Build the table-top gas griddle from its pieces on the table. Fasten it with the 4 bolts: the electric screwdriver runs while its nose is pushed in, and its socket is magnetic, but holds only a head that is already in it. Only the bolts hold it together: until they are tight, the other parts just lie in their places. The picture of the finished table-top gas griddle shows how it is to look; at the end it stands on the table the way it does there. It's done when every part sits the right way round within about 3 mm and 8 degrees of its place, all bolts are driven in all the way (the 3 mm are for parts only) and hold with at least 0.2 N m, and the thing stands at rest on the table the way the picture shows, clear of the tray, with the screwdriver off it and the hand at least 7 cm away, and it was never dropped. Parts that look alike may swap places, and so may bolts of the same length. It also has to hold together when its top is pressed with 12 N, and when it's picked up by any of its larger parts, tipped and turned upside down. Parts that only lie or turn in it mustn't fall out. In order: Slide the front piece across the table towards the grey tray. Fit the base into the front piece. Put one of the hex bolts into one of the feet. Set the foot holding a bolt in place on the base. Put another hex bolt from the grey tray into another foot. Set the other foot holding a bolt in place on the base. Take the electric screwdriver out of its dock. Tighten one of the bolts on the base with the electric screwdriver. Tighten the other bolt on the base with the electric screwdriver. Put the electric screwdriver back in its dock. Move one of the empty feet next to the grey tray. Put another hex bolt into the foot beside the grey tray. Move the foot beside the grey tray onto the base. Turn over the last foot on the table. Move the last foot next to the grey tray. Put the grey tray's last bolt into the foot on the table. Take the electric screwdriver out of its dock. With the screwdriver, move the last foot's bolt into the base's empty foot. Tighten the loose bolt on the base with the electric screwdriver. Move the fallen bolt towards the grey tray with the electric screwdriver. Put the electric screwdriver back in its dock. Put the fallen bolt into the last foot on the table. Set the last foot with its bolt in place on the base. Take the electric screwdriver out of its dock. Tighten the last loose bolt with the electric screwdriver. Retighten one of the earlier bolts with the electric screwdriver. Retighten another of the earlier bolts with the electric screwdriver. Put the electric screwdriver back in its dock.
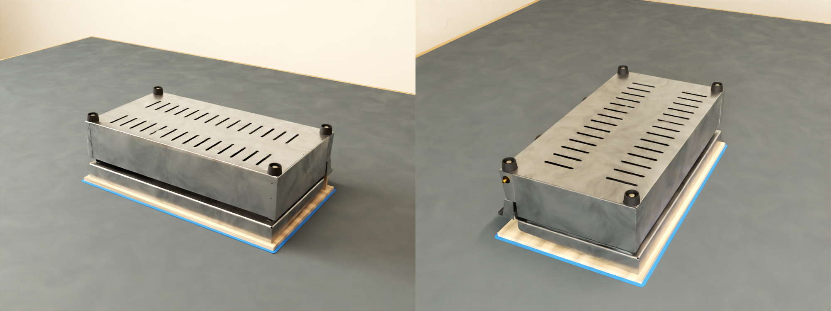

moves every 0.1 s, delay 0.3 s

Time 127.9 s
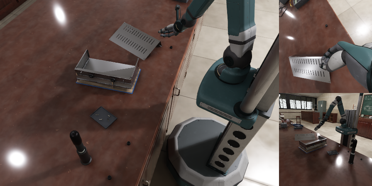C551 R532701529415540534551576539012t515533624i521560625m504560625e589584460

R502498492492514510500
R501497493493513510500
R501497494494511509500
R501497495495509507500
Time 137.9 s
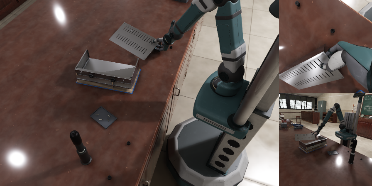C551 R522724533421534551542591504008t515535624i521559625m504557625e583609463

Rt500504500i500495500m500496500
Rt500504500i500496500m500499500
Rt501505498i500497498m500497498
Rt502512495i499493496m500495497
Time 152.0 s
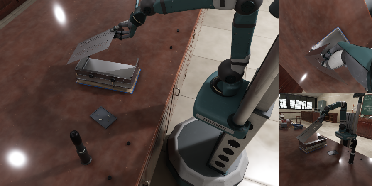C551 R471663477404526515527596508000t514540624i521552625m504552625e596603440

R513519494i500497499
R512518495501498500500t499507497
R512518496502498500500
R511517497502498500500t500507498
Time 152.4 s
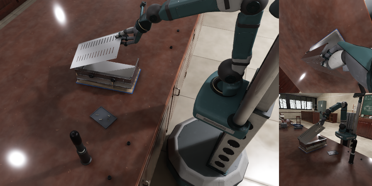C551 R477671474404525512527596512000t514540624i521552625m503553625e600602439

R511518498502498500500i499498499
R511519499
R511521499501499500500
R510521499502498500500
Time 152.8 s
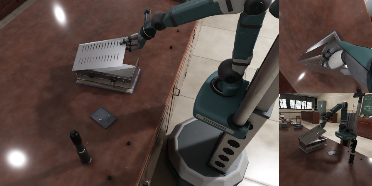C551 R482679473404525509526595515000t513540624i521551625m503553626e602602438

R509522499t501506498
R508522500501499500500m501495498
R508522500502499499500
R507522501502498499500
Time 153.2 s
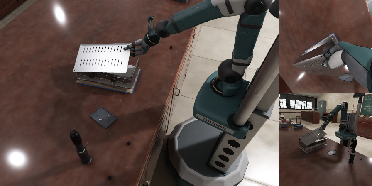C551 R486687472403525508526595518000t513541624i521551625m503553626e602602439

R507522502502499500500
R506521502t502506498
R505517502501500500500
R503511502
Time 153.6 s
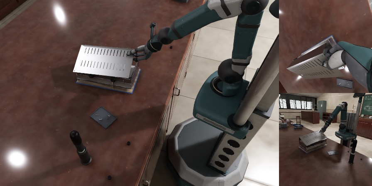C551 R488696473403525507526594521000t513541624i521551625m504553626e598602440

hold
hold
hold
hold
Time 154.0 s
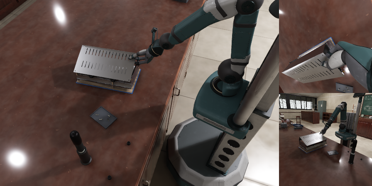C551 R489700473403525507526594522000t514541624i521552625m504553626e596603440

hold
Rt502506498
Rm500494497
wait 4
R500500499500499500500
Rt503506498
hold
R500499500500500500500i500498500
hold
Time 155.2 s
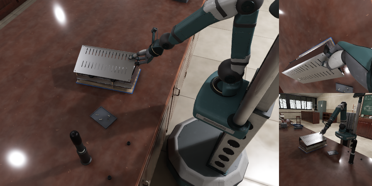C551 R489700473403525507526594522000t514541624i521552625m503553626e596603440

hold
Ri500498499
hold
Rm501494497
hold
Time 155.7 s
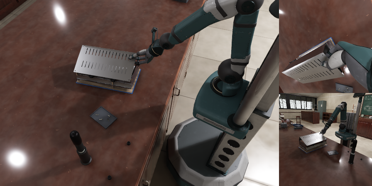C551 R489700474403525507526594522000t514541624i521552625m503553626e596603440

hold
hold
hold
hold
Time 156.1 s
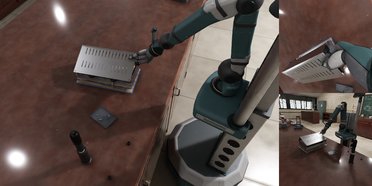C551 R489700473403525507526594522000t514541624i521552625m504553626e596603440

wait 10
Rt503506498
hold
R501500498
R501499497
R501499497500499500500
R500499498
hold
hold
hold
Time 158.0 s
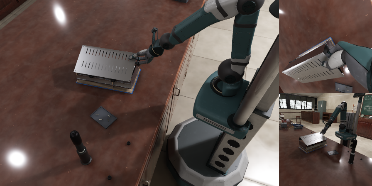C551 R490700473403525506525594523000t515541624i521552625m504553626e596603440

hold
hold
hold
Rt503505498
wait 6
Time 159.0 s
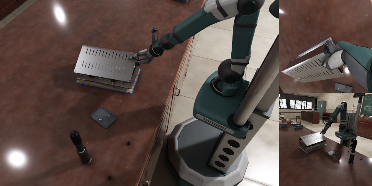C551 R490700473403525506525594523000t515541623i521552625m504553626e597603440

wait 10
Rm501494496
hold
hold
Rm500494497
hold
Rt502505499
hold
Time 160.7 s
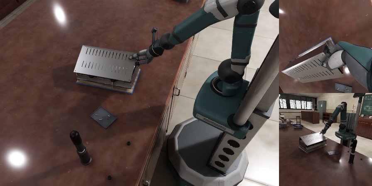C551 R490700473403525506525594523000t515541623i521552625m505553625e596603440

hold
hold
R499500500
hold
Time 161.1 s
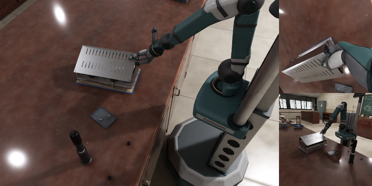C551 R490700473403525506525594523000t515540624i521552625m504553625e597603440

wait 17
Rt501506498
hold
hold
hold
hold
hold
hold
hold
hold
hold
hold
hold
hold
R500501500t503514495i499493497m501491495
R500502500t504526488i498485493m501487493
Rt502513495i499492497m500493497
R500500499t500499500i502500500m499500500
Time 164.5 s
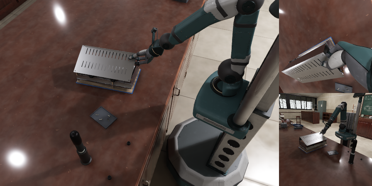C551 R489700473403525506525594523000t515541624i521551625m504553625e596603440

R500499499t501497500i503503500m500503500
R500498500t501495500i501505500m500504500
R500498500t501493500i501508500m500507499
Rt500495501i501507501
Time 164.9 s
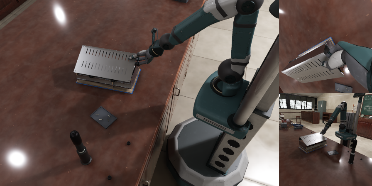C551 R489701473403525506525594523000t514540624i520552625m504554626e596603440

hold
hold
Rt500499500
hold
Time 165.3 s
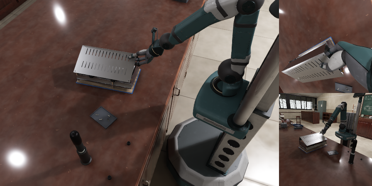C551 R489700473403525506525594523013t515533624i521561626m504561625e596603440

R504500500
R511499500500501500500
R517498500
R519498500500502500500
R519496500500502499500
R518494501499502497500
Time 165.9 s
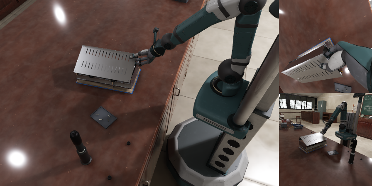C551 R494700473403525507526594523014t515533624i521561626m504561625e600602439

R515487501498501493500
R508478501496501488500
R504474501495500485500
R502477501495500486500
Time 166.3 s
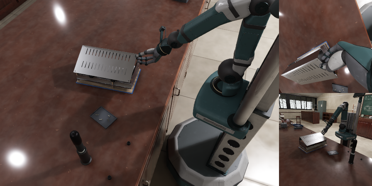C551 R501697473405529509530593520014t515533624i521561626m504561625e608602436

R501484500497500490500
R500492500
hold
hold
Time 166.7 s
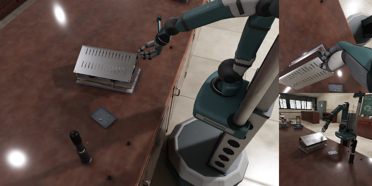C551 R502689473412546507547587515014t515533624i521561626m504561625e611602435

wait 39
R500500500500499499500t500499500i500501500
R499500502502495497500
R498500504504490495500t500498500i500502500m500502501
R498500505505486493500i500502500
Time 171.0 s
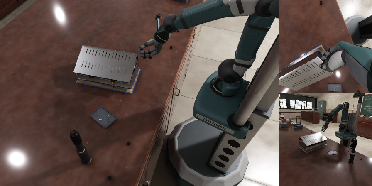C551 R502688473412548506548586516014t515532624i521561626m504561625e611602436

R498500505506484492500t500497500i500503500m500503500
R497500506506483492500
R498500506505483492500t501497500i500503500m500503500
R498500506505483493500
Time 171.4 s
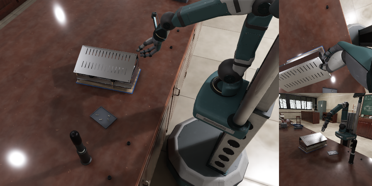C551 R502689474418556492551579532020t515530624i521564625m504564625e608602437

R498500506504482493500t500497500i500503500m500503500
R497500506504482492500
R496500506503482492500t500497500i500503500m500503500
R496500506503483493500
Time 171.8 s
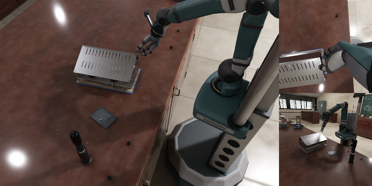C551 R501689476427565479550572548025t515527624i521567626m504567625e603602438

R496500505502482494500t500497500i500503500m500503500
R497500505502482494500
R497500505502482493500t500497500i500503500m500503500
R497500506501482493500
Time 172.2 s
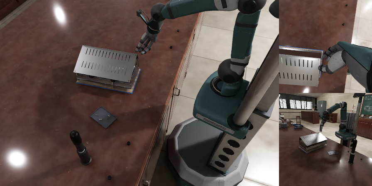C551 R500689477442573464543565563031t515524624i521570626m504570625e597603441

R495500506501482494500t500497500i500503500m500503500
R492501507501481494500
R486503508500483495500
R474508512500489497500
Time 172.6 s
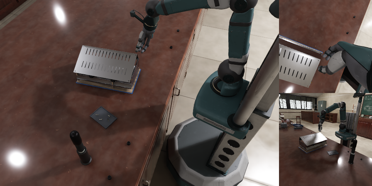C551 R499690479460578453530560574037t515521624i521573626m504573625e591604444

R468513514500495499500
R475517510
R487518504
R496516501
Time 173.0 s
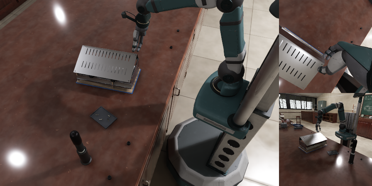C551 R489694484474580447520559578040t515520624i521574626m504574625e579607450

R499513500500500500500
R500507500
hold
R501500500
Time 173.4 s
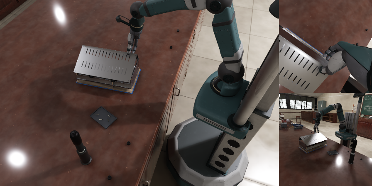C551 R487699485473580447520559578040t515520624i521574626m504574625e574610453

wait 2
R500501500
hold
R500501500
R500501500
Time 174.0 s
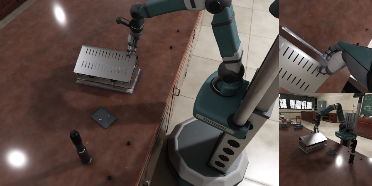C551 R487700484473580447520559578041t515519624i521574626m504574625e574610453

hold
R500502500
R500501501
R501501502
R501501503t500502500
R501501504t501503500
R501501504t500504500
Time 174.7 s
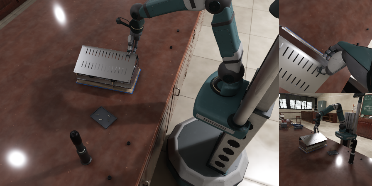C551 R487700485473580447520559578042t515518624i521574626m504574625e574610453

R501501504t500505500
R501501504t500506500
R501501504t500507499
R501501504t500508499
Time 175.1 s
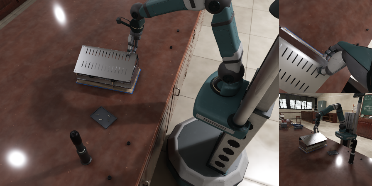C551 R488701486473580447520559578044t515516625i521574626m504574625e574610453

R501501504t500509499
R501502504
Rt500509499
hold
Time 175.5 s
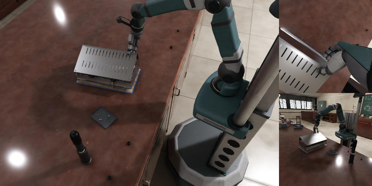C551 R488700487473580447520559579043t515517625i521574626m504574625e574610454

Rt500510499
Rt500511498
hold
Rt500510498
hold
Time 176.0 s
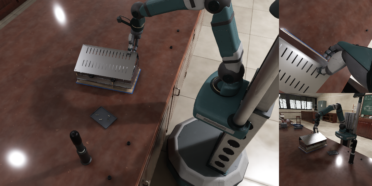C551 R488700488473580447520559579042t515518625i521574626m504574625e574610454

Rt500511499
hold
hold
Rt500511498
hold
hold
Rt500511498
hold
Rt500512498
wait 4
R500501501
R500501500
R500501499t500512498
R500501498
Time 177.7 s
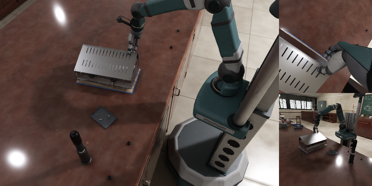C551 R488700487473580447520559579040t515519624i521574626m504574625e574610454

R500501498
R500502498t500509499
R500502498
R499501498t500506499
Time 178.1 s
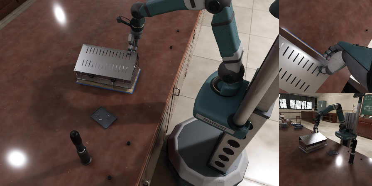C551 R488700486473580447520559579037t515523624i521574626m504574625e574610453

hold
Rt499503500
Rt500502500
Rt500501500
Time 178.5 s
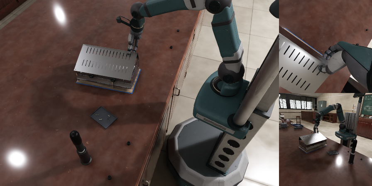C551 R488700486473580447520559578035t515525624i521574626m504574625e574610453

Rt499500500
Rt500499500
Rt500499500
Rt500499500
Rt500498501
Rt500497501
Rt500498500
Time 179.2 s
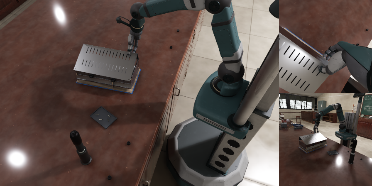C551 R488700486473580447520559578038t515521624i521574626m504574625e574610453

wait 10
R500496500
R500492500
R500489500
R500489500
R500492500
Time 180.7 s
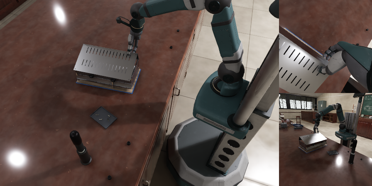C551 R487699486473580447520559578040t515520624i521574626m504574625e574610453

hold
hold
hold
hold
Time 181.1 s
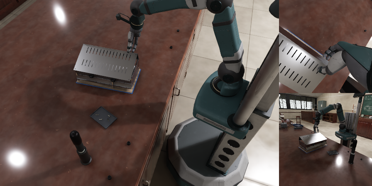C551 R488696486473580447520559578040t515520624i521574626m504574625e575609452

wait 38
R496500501
R488499504
R478499507
R468498510
R461498512
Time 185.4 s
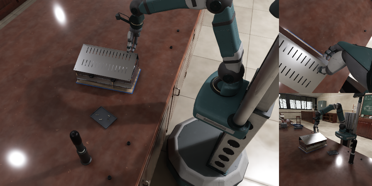C551 R486695486474580447520559578040t515520624i521574626m504574625e573610453

R456498514
R457499513
R461500511
R471504508
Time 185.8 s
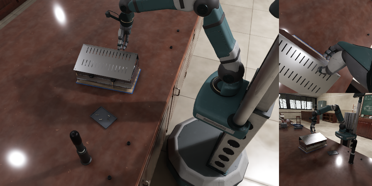C551 R470695491474580446520559578040t515520624i521574626m504574625e561618458

R484509504
R494512501
R499513500
R501510500
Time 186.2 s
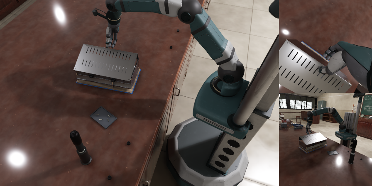C551 R458696495474580446520559578040t515520624i521574626m504574625e550627463

R501505500
hold
hold
hold
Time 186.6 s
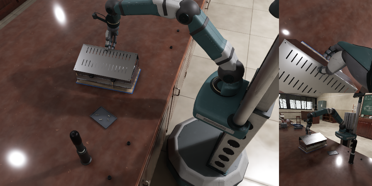C551 R458700495473580446520559578040t515519624i521574626m504574625e550628463

hold
R500501500
R500502500
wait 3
R500502500
R501502500
R502502500t501502500
R503502499
R503502499t500503500
